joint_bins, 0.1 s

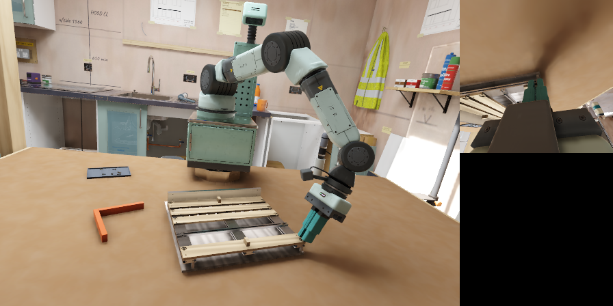R joints -26 69 15 75 -47 55 -40, 499 214 807, 12 -40 -91, 96 29 0, 6. Camera 1062 -43 1160, -96 8 -27, 5 99 11

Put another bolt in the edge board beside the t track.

128 128 128 128 128 128 128 57
